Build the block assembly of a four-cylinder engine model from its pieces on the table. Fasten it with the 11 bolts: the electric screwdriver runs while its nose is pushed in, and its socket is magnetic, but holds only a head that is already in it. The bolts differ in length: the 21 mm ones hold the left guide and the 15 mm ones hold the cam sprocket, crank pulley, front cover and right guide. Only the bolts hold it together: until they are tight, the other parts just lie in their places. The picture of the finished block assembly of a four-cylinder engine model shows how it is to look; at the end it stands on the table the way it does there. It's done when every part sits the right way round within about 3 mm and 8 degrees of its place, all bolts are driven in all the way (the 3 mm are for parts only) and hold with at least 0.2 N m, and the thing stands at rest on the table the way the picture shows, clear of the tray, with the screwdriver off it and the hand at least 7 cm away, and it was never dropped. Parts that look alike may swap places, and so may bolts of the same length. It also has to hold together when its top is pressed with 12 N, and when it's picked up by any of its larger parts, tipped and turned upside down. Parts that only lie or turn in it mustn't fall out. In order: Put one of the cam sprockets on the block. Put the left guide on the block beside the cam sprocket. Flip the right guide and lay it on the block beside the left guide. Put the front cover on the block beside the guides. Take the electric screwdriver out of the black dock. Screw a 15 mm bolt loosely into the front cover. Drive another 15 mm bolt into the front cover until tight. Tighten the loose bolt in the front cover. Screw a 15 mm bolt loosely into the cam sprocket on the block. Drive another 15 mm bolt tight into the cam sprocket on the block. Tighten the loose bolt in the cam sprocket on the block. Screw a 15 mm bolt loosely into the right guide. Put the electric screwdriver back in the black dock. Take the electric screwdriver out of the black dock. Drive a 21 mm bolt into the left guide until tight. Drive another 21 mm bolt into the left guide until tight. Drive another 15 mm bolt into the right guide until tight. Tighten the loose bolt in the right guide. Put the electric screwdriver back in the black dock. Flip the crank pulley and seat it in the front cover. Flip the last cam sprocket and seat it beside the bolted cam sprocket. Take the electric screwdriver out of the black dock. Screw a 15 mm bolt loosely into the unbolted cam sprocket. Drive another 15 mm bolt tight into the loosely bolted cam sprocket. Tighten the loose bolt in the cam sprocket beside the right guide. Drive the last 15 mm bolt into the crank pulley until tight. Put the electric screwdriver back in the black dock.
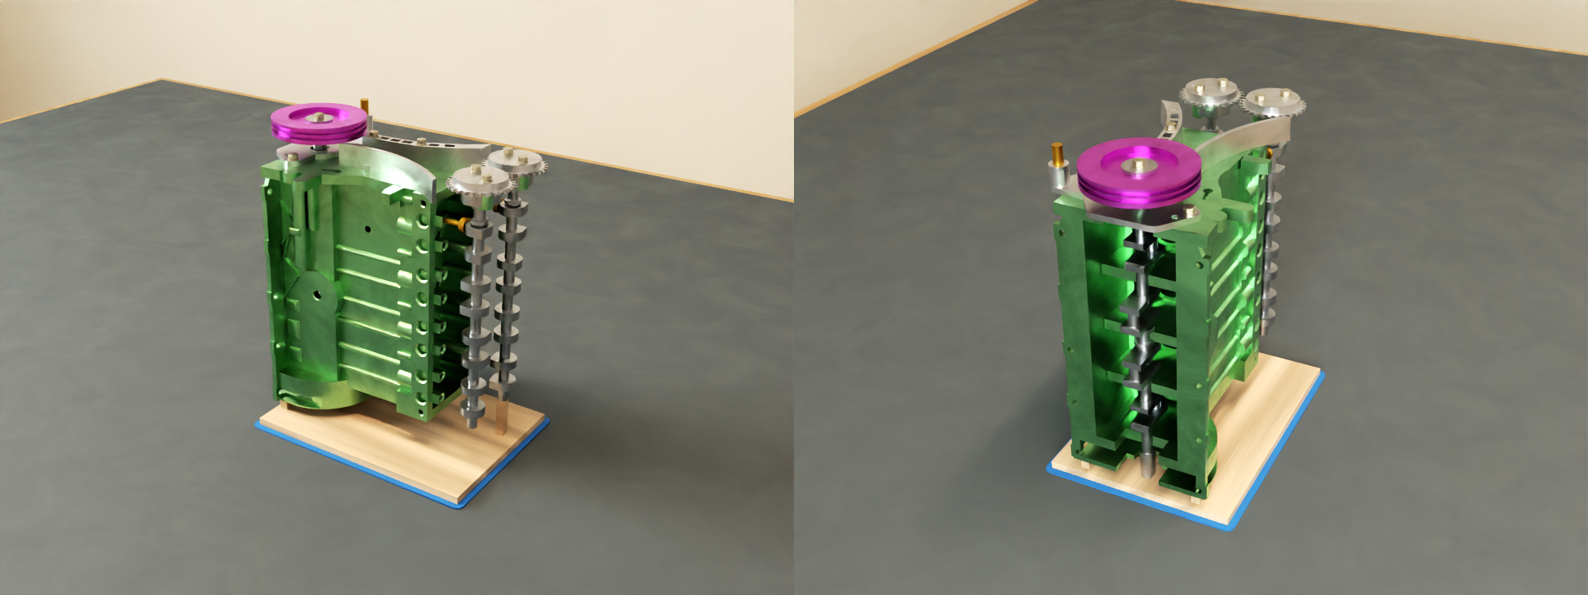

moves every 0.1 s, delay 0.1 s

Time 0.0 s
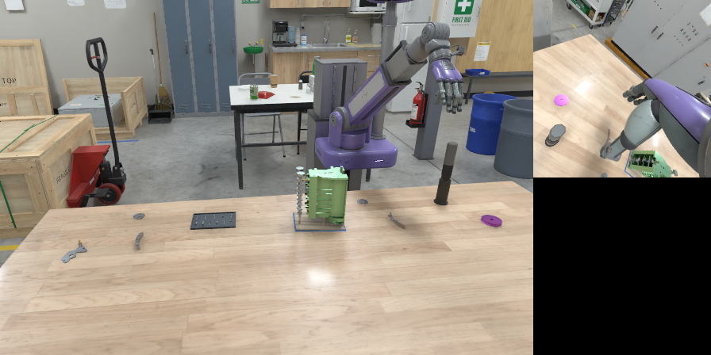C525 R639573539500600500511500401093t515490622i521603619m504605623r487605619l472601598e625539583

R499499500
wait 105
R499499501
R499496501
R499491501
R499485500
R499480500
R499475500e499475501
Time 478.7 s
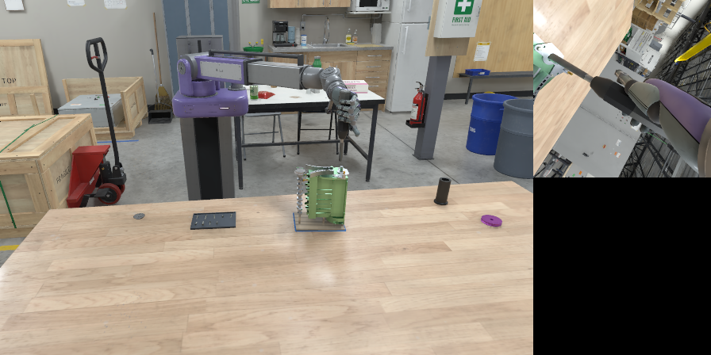C525 R550577515447530421585509447000t566596579i521544589m505535583r489531577l473539573e533555586

R461499510510513497500
R455506510512515498500
R453514509512516499500
R453519508511517500500
R453524506509518501500
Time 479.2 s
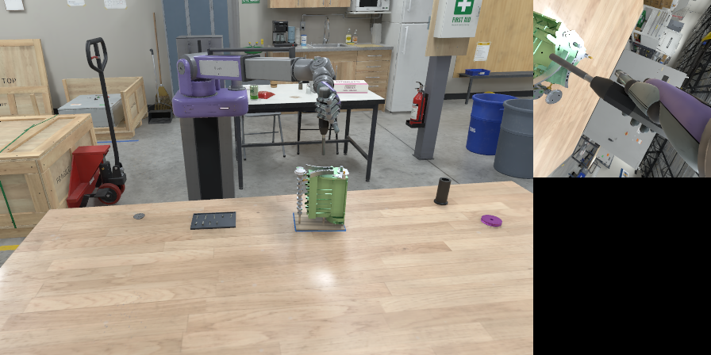C525 R530581520433544440571517432000t566596579i521544589m505535583r489531577l473539573e524552585

R452528505507518503500
R452529504505518504500
R452528503504518504500
R452527503502518505500
R451525503500518506500
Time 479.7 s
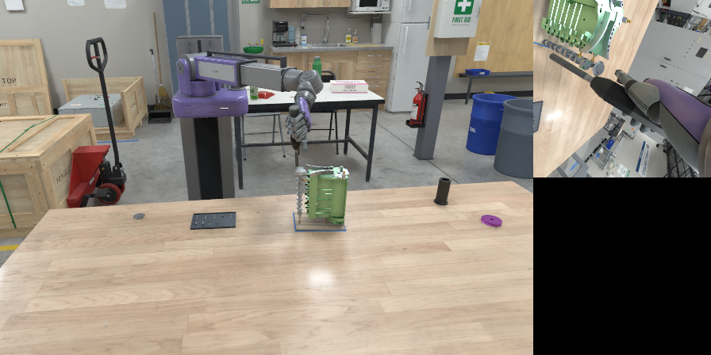C525 R506595523417544467547527416000t566596579i521544589m505535583r489531577l473539573e516563580

R449525503498519506500
R448525503497519505500
R449526503496519505500
R450526504495518505500
R450526505494518504500
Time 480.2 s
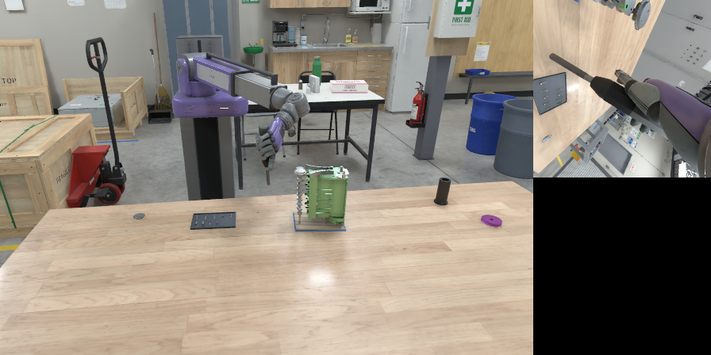C525 R483606525407536491519527406000t566596579i521544589m505535583r489531577l473539573e508575575

R450526506493517502500
R455525506494516501500
R460523506494514500500
R467520505495512499500
R472517505496510499500
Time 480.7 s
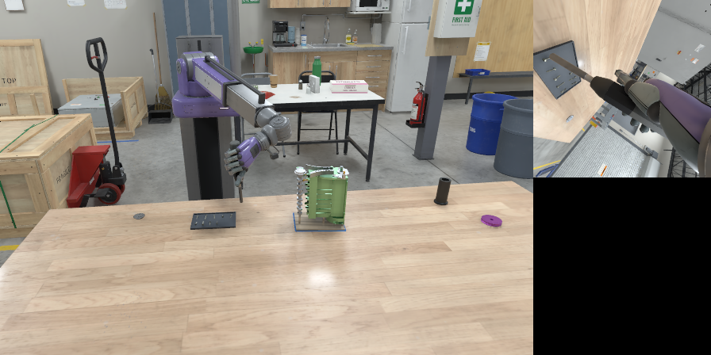C525 R459621529407532515489516402000t566596579i521544589m505535583r489531577l473539573e493592569

R480515504497507499500
R488512503498504499500
R495507502
hold
hold
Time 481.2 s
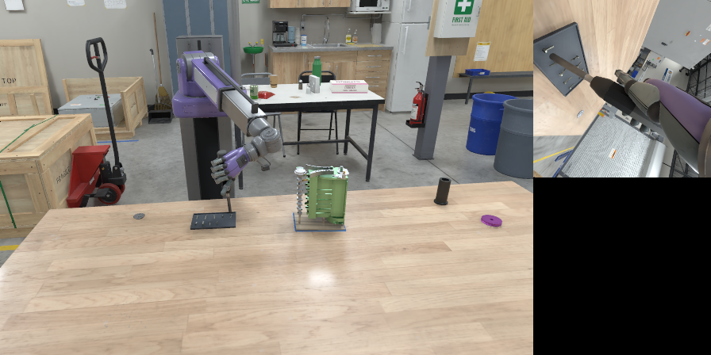C525 R452627530408533522481513403000t566596579i521544589m505535583r489531577l473539573e490597567

hold
R499498501499500499500
hold
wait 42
R500499500
R502500500500500499500
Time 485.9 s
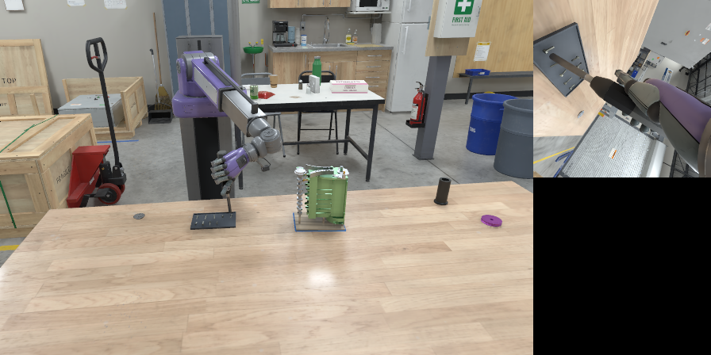C525 R452627530408534522481512403000t566596579i521544589m505535583r489531577l473539573e490597567

R503501501
R501502501
R499502501
R498502501
R498501501
